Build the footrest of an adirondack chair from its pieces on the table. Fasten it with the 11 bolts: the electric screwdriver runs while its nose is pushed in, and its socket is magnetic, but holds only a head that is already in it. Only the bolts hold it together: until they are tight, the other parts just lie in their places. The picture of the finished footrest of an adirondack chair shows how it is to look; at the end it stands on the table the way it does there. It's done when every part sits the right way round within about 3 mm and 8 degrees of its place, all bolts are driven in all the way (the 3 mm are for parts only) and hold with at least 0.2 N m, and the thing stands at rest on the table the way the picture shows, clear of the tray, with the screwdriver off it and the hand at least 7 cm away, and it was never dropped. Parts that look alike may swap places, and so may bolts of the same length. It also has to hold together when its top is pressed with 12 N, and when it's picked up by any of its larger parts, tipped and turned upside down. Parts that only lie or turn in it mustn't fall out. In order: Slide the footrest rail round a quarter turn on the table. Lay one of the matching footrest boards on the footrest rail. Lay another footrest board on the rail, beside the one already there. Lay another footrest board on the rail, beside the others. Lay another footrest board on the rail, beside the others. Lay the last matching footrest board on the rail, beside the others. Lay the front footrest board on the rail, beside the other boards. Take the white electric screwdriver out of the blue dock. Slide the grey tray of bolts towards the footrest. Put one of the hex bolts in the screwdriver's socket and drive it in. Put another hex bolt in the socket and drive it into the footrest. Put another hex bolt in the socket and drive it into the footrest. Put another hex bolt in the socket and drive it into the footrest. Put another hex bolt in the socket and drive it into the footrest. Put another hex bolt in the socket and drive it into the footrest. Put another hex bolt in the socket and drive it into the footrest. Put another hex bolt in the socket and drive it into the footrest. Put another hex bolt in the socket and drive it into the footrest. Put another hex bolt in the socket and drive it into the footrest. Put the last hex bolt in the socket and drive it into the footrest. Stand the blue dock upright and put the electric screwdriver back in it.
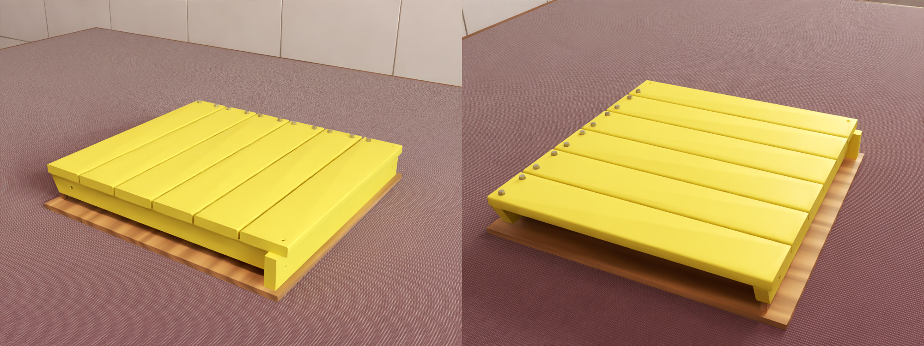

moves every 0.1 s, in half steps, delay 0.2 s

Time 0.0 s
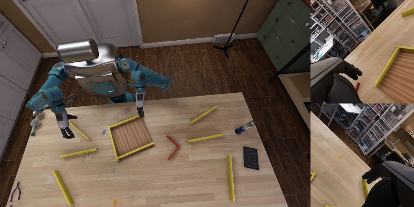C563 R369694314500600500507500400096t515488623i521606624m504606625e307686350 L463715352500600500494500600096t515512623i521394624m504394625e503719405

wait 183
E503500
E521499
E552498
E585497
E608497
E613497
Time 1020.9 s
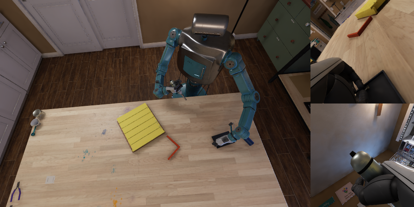C563 R536712401579462549530453417000t535564603i520537569m505536568e499756467 L601790307495600497592506538000t518461604i519445606m506457571e660739377

Lt500498500m500500497
L500506502t499502502i499497503m500500503
Li499496503
L500508502i499495503
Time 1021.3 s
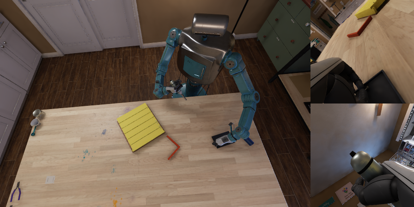C563 R536712401579462549530453417000t535564603i520537569m505536568e499756467 L601790307495600497592506538000t518460605i519447606m506457567e660739377

Li499495503m500500502
L502508502t500501500i499495504m500500502
L507508503i499494504m500500502
L509508504i499494504m500500502
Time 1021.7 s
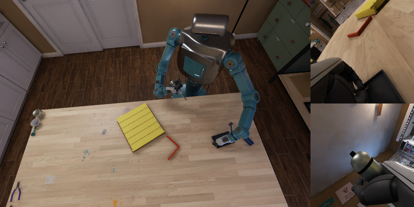C563 R536712401579462549530453417000t535564603i520537569m505536568e499756467 L602790307494600497592506538000t518462606i519445606m507457572e660739378

L511508504i499495504
L513508503
Rm500510489 L515510505i499498503
hold
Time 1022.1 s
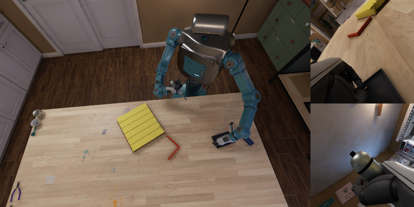C563 R536712401579462549530453417000t535564603i520537569m505536568e499756467 L603790307494600497592507538000t518463606i518441609m507457574e661739378

L505508503i499500501
hold
Li500502500
Lt500496500i501507499
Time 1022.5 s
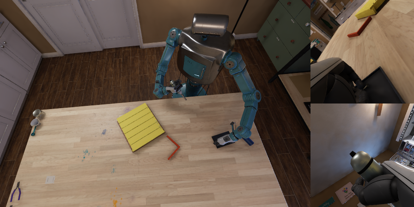C563 R536712401579462549530453417000t535564603i520537569m505536568e499756467 L604790308494600497592507538000t518463606i518441609m507457574e662739379

hold
Li501506499
Lt500497500
L502508502t500500499i500502499
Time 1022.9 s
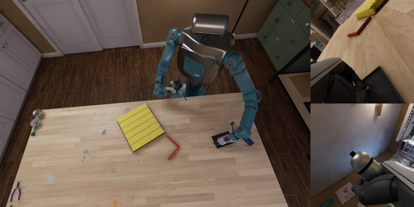C563 R536712401579462549530453417000t535564603i520537569m505536568e499756467 L604790308494600497592506538000t518460607i519446608m507457574e662739379

Lt501498498i501504498m500500498
Lt501497497i501505497m500500497
L502508502i501504498m500500497
Lt500496498m500500497
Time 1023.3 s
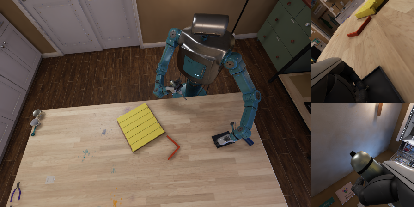C563 R536712401579462549530453417000t535564603i520537569m505536568e499756467 L604791308494600497592506538000t518460606i519447608m507457572e662739379

Lm500500497
Lm500500497
Lm500500497
Lm500500497
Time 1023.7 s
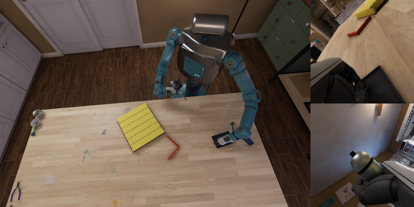C563 R536712401579462549530453417000t535564603i520537569m505536568e499756467 L605791308494600497592506538000t518460606i519447607m507457568e662739379

Lm500500497
Lm500500497
Lm500499498e489518506
hold
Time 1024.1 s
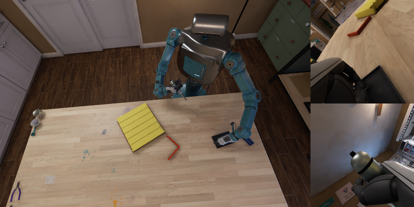C563 R536712401579462549530453417000t535564603i520537569m505536568e499756467 L605791308494600497592506538000t518460606i519447607m507457564e662739379

Lt500497499i500503499m500499500
Lm500500501
Lm500500502
hold
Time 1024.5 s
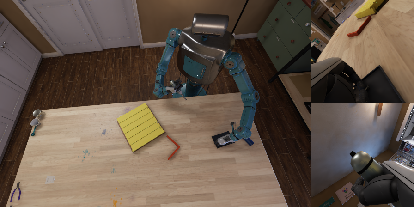C563 R536712401579462549530453417000t535564603i520537569m505536568e499756467 L605791308494600497592506538000t518461606i519447607m507456564e661741379

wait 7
R502500500 L500504502
R504502497 L500500500
R505504497 L500492500
R505504497 L502482500m500500501
R507508496 L501468504t500496498
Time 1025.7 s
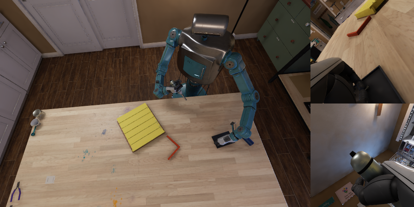C563 R536713401579462549530453417000t535564603i520537569m505536568e500756467 L605790308495600498592506538000t518461606i519447608m507456565e661740379

R509510496 L497460507504500499500i501504498m499500500
R511510494 L491454514512500500500t500495498m500500498
R511510494 L483452524521500502500m500499498
R509510496 L469460539531500504500m500499498
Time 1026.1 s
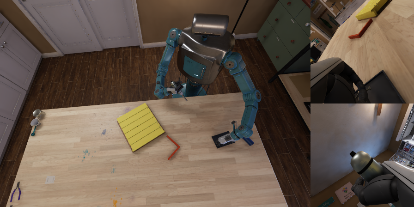C563 R538715400579462549530453417000t535564603i520537569m505536568e501756466 L604784309495600500592505538000t518460606i519448608m506456566e663737378

R508510498 L460468551542500504500
R506508499 L450478564552498505500
R505508497 L445484571558498506500
R505506497 L442488575560500506500
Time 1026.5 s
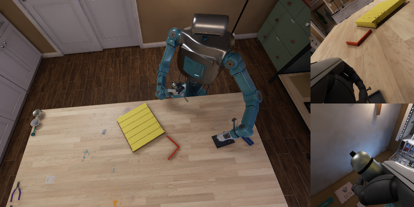C563 R540717399579462549530453417000t535564603i520537569m505536568e502756466 L597776319493597524592497539000t517460606i519448608m506455563e659736374

R505506497 L445490577560500506500m500500499
R506506499 L443490579562500505500
R506506499 L441492580562500505500
R504504499 L441492578560500506500
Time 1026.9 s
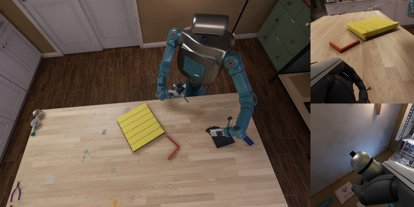C563 R541719398579462549530453417000t535564603i520537569m505536568e503757465 L585772336489577563592484535000t517460606i519448608m506455563e650740372

R505504497500500500500 L441494578561498508500
R505506497 L441496580561498508500t501495497
R505506497 L443498581562500505500
R504506499 L443496581560500506500
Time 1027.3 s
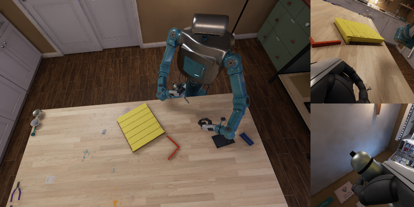C563 R542720398579462549529454416000t535564603i520537569m505536568e504757465 L573769354486542590593475526000t517460606i519448608m506455562e642748375

R504506499 L443496577556500505500
R504506499 L451498569550500504500
R504504497 L463498557542498504500
R506504499 L476498542529498504500
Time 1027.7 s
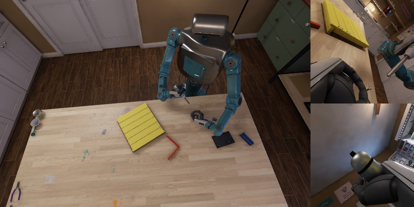C563 R542722397579462549529454416000t535564603i520537569m505536568e505757464 L561767371486501599594469514000t517460606i519448608m506455562e635757383

R506502499 L485498528519500502500
L491498514
R502500500
hold
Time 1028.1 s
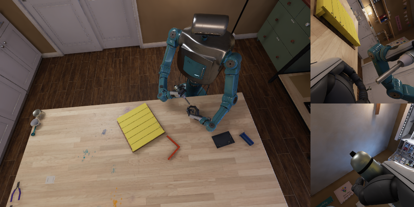C563 R543723397579462549529454416000t535564603i520537569m505536568e506757464 L556766379485481597595469508000t517460606i519448608m506455562e633760388

hold
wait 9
Lt502495497
hold
hold
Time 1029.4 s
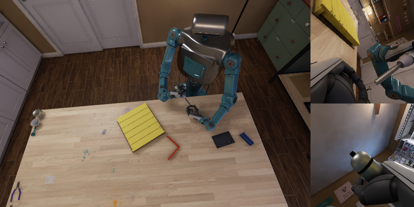C563 R543723397579462549529454416000t535564603i520537569m505536568e506757464 L556766379485481597595469508000t517460606i519448608m506455562e633760388

Rm501510490
hold
hold
hold
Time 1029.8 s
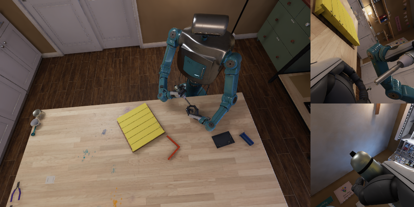C563 R543723397579462549529454416000t535564603i520537569m506537568e506757464 L556766379485481597595469508000t518460606i519448608m506455562e633760388

hold
Rm500510489
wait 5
Rm499510489
hold
hold
hold
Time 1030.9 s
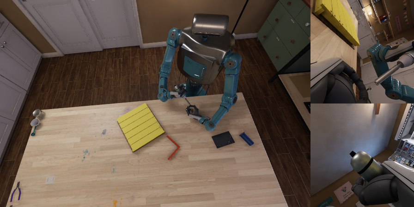C563 R543723397579462549529454416000t535564603i520537569m505537568e506757464 L556766379485481597595469508000t518460606i519448608m506455562e633760388

Ri501508489
hold
Rm501509489
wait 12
Rm500510489
hold
hold
hold
hold
hold
hold
hold
hold
Lt500495496
L498496500t500494496
L494488499502498498500
L492482500t501494496
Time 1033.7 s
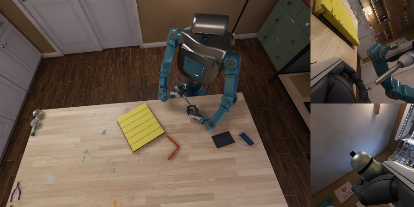C563 R543723397579462549529454416000t535564603i520537569m506536568e506757464 L555765379485481597595469508000t518460606i519448608m506455562e633760388

L496484501
L498490500
L498496502
L496500503
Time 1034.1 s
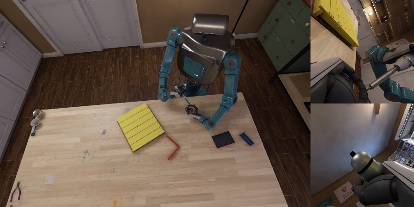C563 R543723397579462549529454416000t535564603i520537569m506536568e506757464 L554762379484481597594468509000t518460606i519448608m506455562e633760388

L497500505
L497500505
hold
R500500500 L498500502
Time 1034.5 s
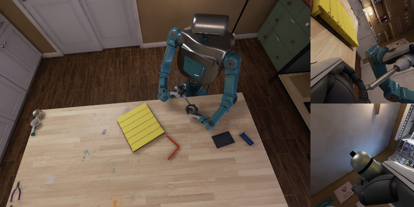C563 R543723397579462549529454416000t535564603i520537569m506536568e506757464 L554762380484481597594468509000t518460606i519448608m506455562e633760388

L498498500
L500496500495500495500
Rm499510489 L502494498485504485500
Ri502508489 L503494495477510476500
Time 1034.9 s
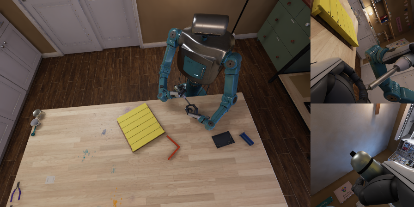C563 R543723397579462549529454416000t535564603i520537569m506536568e506757464 L554762380484483597593465510000t518460606i519448608m506455562e633760388

L503494493472512473500
L503494493470512472500
L503494495468512472500
Ri501508489m500510489 L504494497469506478500
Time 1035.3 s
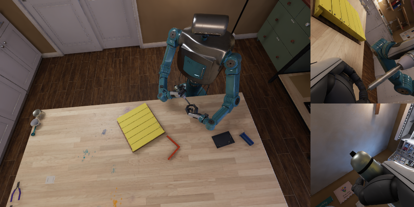C563 R543723397579462549529454416000t535564603i520537569m505536568e506757464 L554762379490503599587452510000t518460606i519448608m506455562e635754381

L504496497474488491500
L502498500477474505500
Rm501510489 L502498502478470511500
L502496502478468513500
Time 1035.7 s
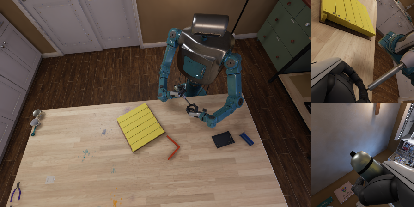C563 R543723397578462549529454416000t535564603i520537569m505536568e506757464 L555762378485524596581448526000t518460606i519448608m506455562e640752379

L502498502478468513500
L503498504478468513500
L503498504478468511500i501505497
L503498504478468511500
